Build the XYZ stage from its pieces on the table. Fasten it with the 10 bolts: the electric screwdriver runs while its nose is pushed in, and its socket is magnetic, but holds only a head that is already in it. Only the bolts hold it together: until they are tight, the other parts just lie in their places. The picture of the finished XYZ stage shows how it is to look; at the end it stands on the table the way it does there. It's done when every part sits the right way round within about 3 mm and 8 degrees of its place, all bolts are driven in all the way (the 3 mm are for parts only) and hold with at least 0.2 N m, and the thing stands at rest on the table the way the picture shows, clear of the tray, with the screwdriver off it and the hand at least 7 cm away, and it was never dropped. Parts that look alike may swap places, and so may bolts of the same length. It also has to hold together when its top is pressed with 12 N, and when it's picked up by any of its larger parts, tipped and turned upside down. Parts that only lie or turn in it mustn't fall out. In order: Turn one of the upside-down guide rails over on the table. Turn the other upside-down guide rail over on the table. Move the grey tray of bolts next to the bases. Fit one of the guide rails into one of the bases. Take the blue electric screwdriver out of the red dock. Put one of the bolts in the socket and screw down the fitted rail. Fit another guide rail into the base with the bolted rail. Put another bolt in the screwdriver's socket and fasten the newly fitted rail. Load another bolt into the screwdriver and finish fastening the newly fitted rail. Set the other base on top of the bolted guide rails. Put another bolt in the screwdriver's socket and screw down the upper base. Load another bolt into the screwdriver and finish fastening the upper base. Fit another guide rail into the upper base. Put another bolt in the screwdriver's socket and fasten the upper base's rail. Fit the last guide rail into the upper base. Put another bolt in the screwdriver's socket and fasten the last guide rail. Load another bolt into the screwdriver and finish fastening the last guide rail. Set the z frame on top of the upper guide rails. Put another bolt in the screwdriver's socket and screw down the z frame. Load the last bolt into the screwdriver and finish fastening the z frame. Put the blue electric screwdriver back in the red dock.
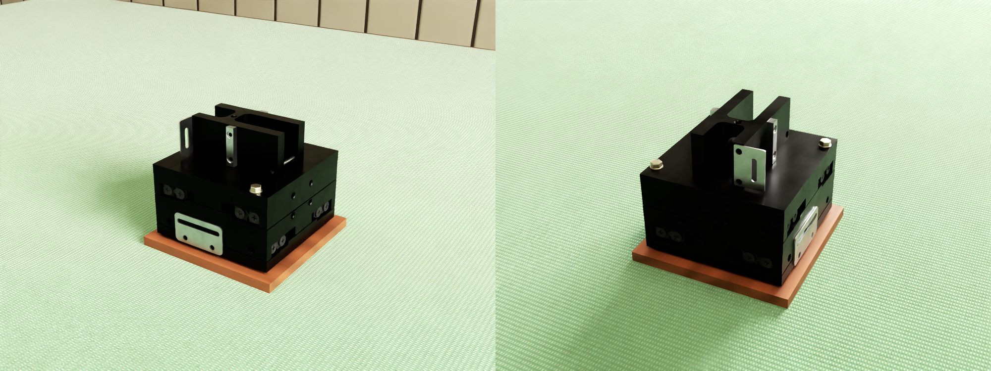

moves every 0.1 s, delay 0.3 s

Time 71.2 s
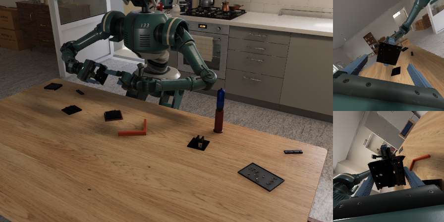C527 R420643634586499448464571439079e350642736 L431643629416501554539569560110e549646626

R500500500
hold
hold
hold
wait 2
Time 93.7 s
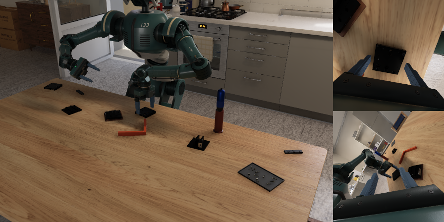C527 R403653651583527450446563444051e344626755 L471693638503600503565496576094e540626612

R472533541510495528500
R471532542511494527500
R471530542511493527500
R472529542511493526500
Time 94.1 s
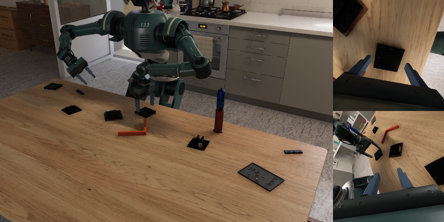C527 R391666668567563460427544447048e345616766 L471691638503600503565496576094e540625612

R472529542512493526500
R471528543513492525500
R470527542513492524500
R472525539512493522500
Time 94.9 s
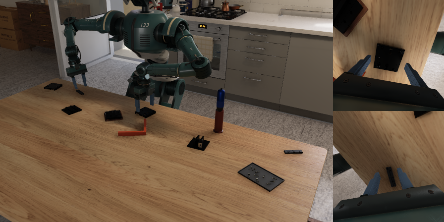C527 R367690703509600496421505439048e348609776 L471691638503600503565496576094e540625612

R500501501500500500500
R500500500
R500500500
hold
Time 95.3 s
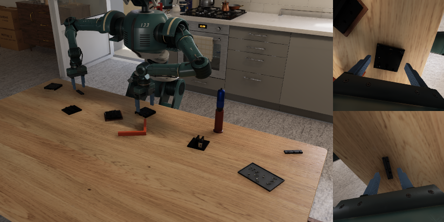C527 R364691707501600501422502437048e348610776 L471691638503600503565496576094e540625612

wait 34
R500502500500500500484
R501506499
R502510499
R501513499
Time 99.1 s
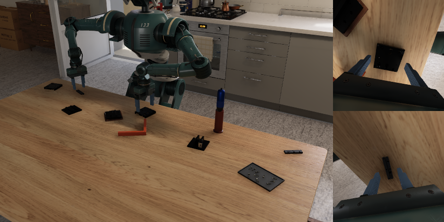C527 R364691707501600501422502437048e348609776 L471691638503600503565496576094e540625612

R500513499
R500510500
R500506500
hold
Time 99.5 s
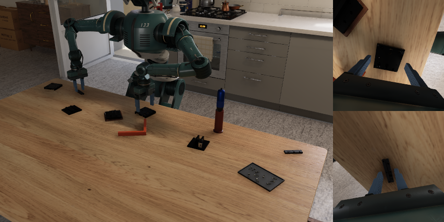C527 R365697706501600501422502437032e347612774 L471691638503600503565496576094e540625612

hold
R500500500500500500468
hold
hold
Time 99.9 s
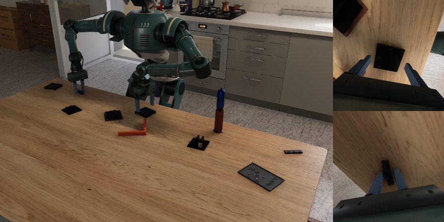C527 R365698706501600501422502437032e347613773 L471691638503600503565496576094e540625612

hold
hold
hold
hold
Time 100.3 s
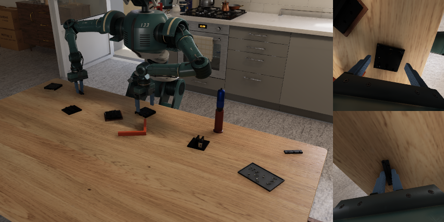C527 R365698706501600501422502437018e347613773 L471691638503600503565496576094e540625612

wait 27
R500499499 L500499500500500501516
R500495500 L495496499502502505500
R501488500 L490490498506505510500
R502479498499500499500 L481481496510508518500
R504472493499501497500 L472471495513511526500
R511470485496503492500 L466464493515513532500
R519472475492505487500 L464461492515513536500
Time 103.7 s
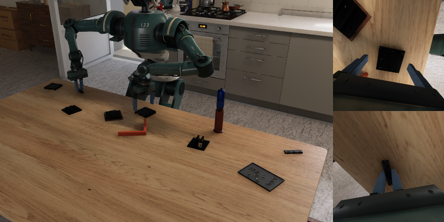C527 R365693706502600500422502437018e347611775 L466687638489599511570500572110e546623614

R526475465490506482500 L464459491513512538500
R531477459489506478500 L465458491512511539500
R532478457488507477500 L465458491511509540500
R533478458488507476500e495507485 L467458491510507540500
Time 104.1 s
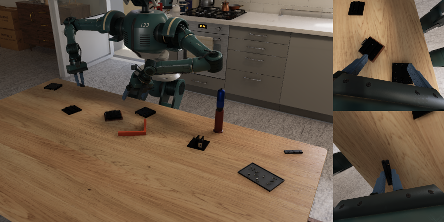C527 R373682696519598490419510442018e347610774 L452671635448578535577524560110e556620619

R532477458489507476500 L469458492508506539500
R531476457489507476500 L471459492507504537500
R531475458490506475500 L478467493506502529500
R531473459490505475500 L487478496505501520500
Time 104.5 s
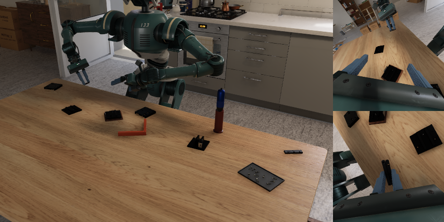C527 R387672678549583472420529447018e345614767 L438653631421534551560556557110e555629621

R531473459491505475500 L494489499503500511500
R531473458491505475500 L498496500501500504500
R530473459492504474500 L499499500500500501500
R529473459492503474500
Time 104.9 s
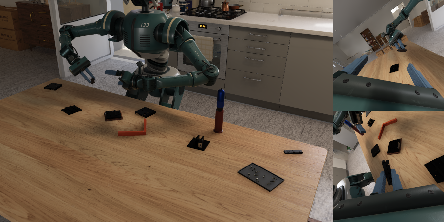C527 R400661660571556458431549447018e343621757 L431643628416505553542569560110e550639623

R528474461492503475500
R528475463493502476500
R522480472494501482500
R514486481496501488500
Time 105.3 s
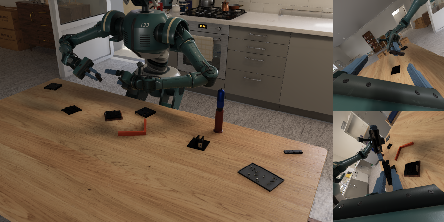C527 R412651645583525451447564444018e345631748 L431642628415504553541569560110e550640623

R507493491498501494500
hold
R500500500500500499500
hold
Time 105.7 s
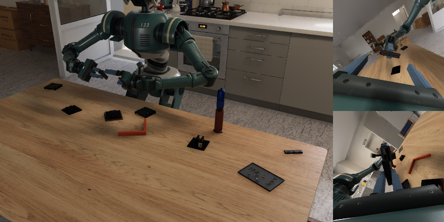C527 R420643634585501448463571440018e351644736 L431642628415504553541569560110e550640623

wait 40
L500500500500500500483
L497500503
L492501507
L484501511
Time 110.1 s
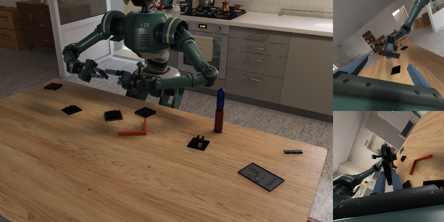C527 R420643634585500448463571440018e352645736 L431642628416504553541569560110e550640623

L478500514500501500500e482503493
L477500515
L480501513500500499500
L487501509
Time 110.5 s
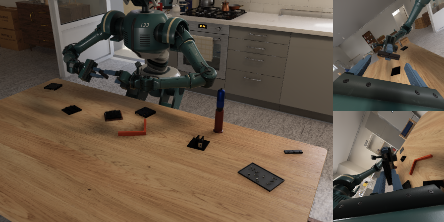C527 R420643634585500448463571440018e352645736 L426643632416504553541569560093e545641622

L493499505
L497500502
hold
hold
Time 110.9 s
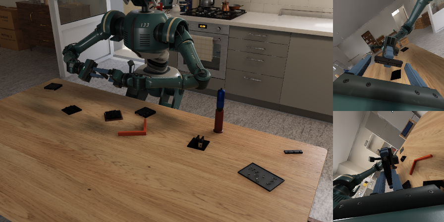C527 R420643634585500448463571440018e352645736 L419643636416505554542569559093e540642620

L500500500500500500460
L500500500500500500460
L500500500500500500460
L500500500500500500460
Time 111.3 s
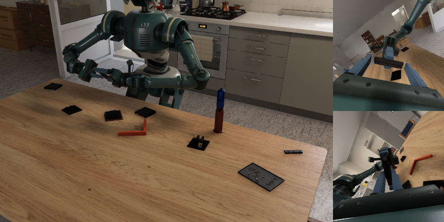C527 R420643634585500448463571440018e352645736 L418643637416505554542569559093e540642620

L500500500500500500490
L500500500500500500490
L500500500500500500490
hold
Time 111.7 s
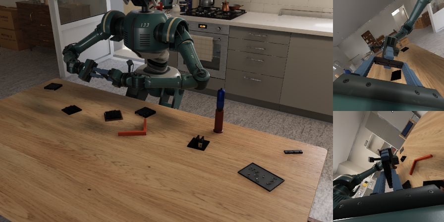C527 R420643634585500448463571440018e352644736 L418643637416505554542569559077e540642620

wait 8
R500500500500500500514
hold
hold
hold
hold
hold
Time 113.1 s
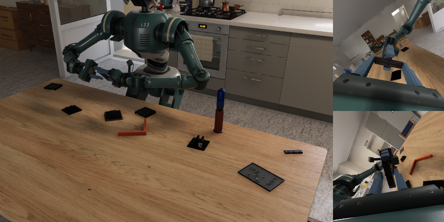C527 R420643634585500448463571440032e352645736 L418643637416505554542569559077e540642620

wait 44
R496500502
R490500506 L501500499
R482500511499500502500 L503500498
R477499516498500505500 L505500497
R477499520495499514500e488477520 L507503498498500497500
R480498522491497523500 L507509501496500493500
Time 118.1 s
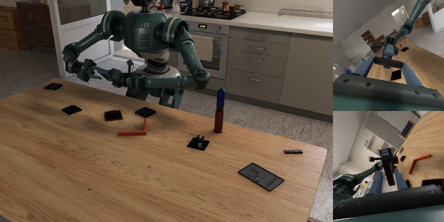C527 R416643636585501448463571440032e351643740 L419643636416505554542569559077e540642620

R483498522488494532500 L504519509491501485500
R485499523487492537500 L500529517486501477500
R485499523487489538500 L497536522483501471500
R485499522488486536500 L496539525481500468500
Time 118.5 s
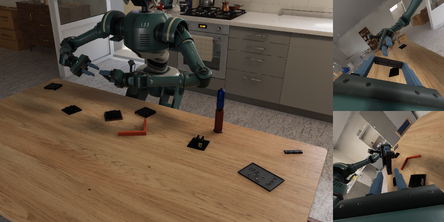C527 R407642645584521450446549431032e346632748 L421647638418518554550567555077e542637618

R484498522490483536500 L496541526479500466500
R483497523491481536500 L497541524479500465500
R482496524492478535500 L498541523479500465500
R482496524494475534500 L499539522478499465500
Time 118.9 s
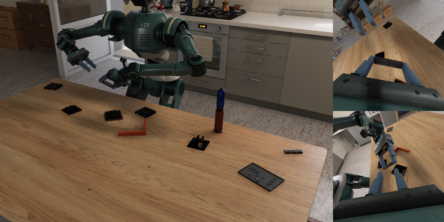C527 R401642653574552457445509417032e343623751 L420661647433559546574554540077e534622610

R483496524497473533500 L499535522479499467500e411481516
R483496524499472531500 L499530521481499470500
R483496525501470529500 L499522518485500477500
R482495525503468528500 L500514513490500484500
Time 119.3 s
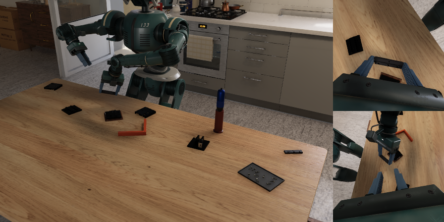C527 R394640663551581470480478405032e341616750 L420679656474594521594520528077e503609606

R483494524506468526500e498487483 L500506506495500492500
R484494522508470523500
R487496517507476518500e499484491
R491498512506484511500e499483496
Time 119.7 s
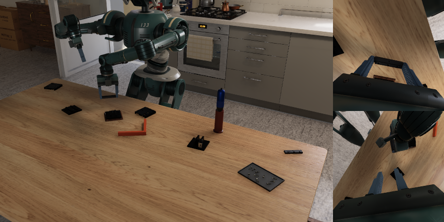C527 R386637675517598491538485409032e340610743 L419687663505600502596495527077e473606617

R496499507503492505500
hold
R500499500
hold
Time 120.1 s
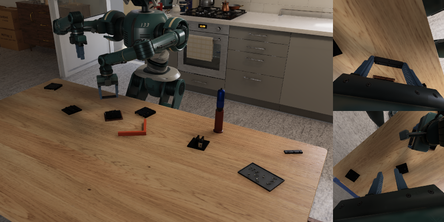C527 R382637681500600501562501421032e340605741 L420687663505600502596495527077e473606617

hold
B500499500
B500496500
B500491500
B500485500
B500480500
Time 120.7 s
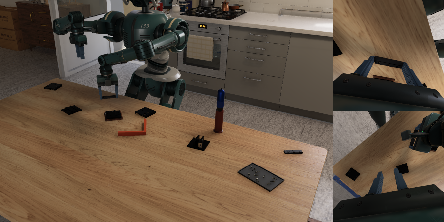C527 R382636681500600501562501421032e339605741 L419687663504600502596495527077e473606618

B499475500
B499471500
B499467500
B500465500
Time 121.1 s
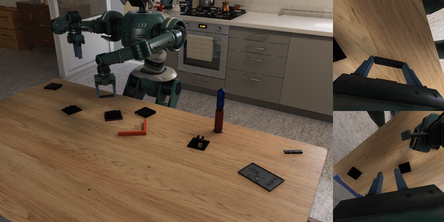C527 R376636685500600501562501421032e333605745 L413687666504600502596495527077e466606622

B500463500
B500463500
B499463500
B499464500
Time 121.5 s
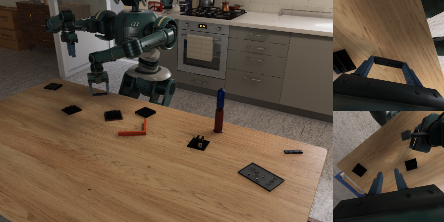C527 R364636692500600501562501421032e320605753 L402687674505600502596495527077e454606629

B499466500
B500469500
B500472500
B500476500
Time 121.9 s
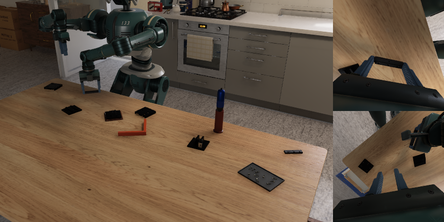C527 R351636701500600501562500421032e307605762 L388687683505600502596495527077e441606638

B499481500
B499486500
B500491500
hold
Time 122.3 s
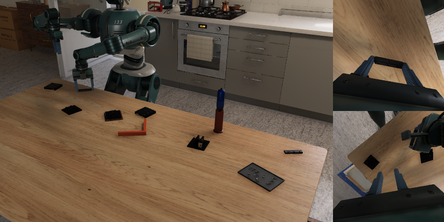C527 R341636707500600501562500421032e298605767 L379687689505600502596495527077e432606643

hold
hold
hold
hold
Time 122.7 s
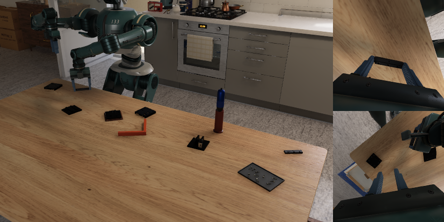C527 R338636709500600501562500421032e296605768 L376687690505600502596495527077e430606645

hold
hold
hold
hold
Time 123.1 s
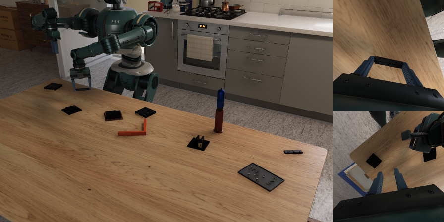C527 R338636708500600501562500421032e297605768 L376687690505600502596495527077e430606645

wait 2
L500501500
L498505501
L497511502
L495517503
L495519502
L496517502
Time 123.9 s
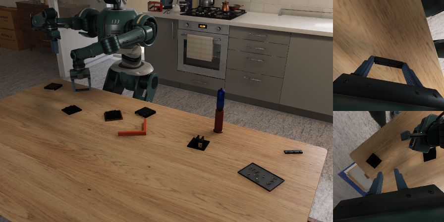C527 R339636708500600501562500421032e296605768 L376689691505600502596495527077e430607645

L497512502
hold
L500501500
hold
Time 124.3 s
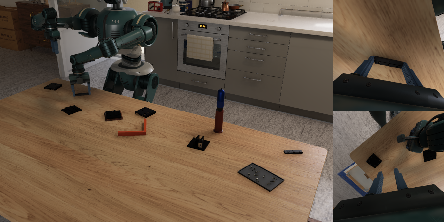C527 R338636708500600501562500421032e296605768 L374697692505600502596495527077e427612647

L500500500
hold
L500502500
L500504499500501500500
L500504499
L500503500
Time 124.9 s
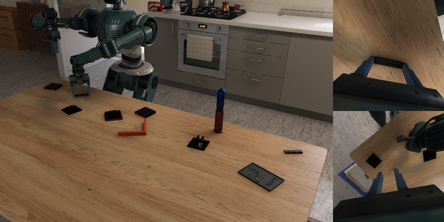C527 R338636708500600501562500421032e296605768 L374697692505600502596495527077e427613647

L500503500
L500503500
L500500500
hold
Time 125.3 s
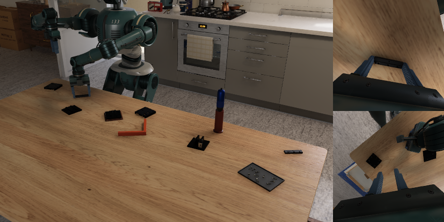C527 R338636708500600501562500421032e296605768 L374698691505600502596495526077e427613647

hold
hold
hold
hold
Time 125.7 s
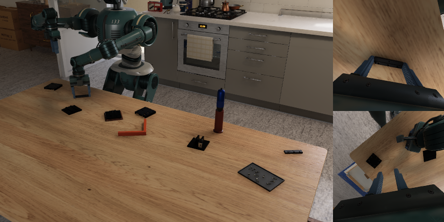C527 R338636708500600501562500421032e296605768 L374699691504600502596495526077e427613647

L500500500500500500514
hold
hold
hold
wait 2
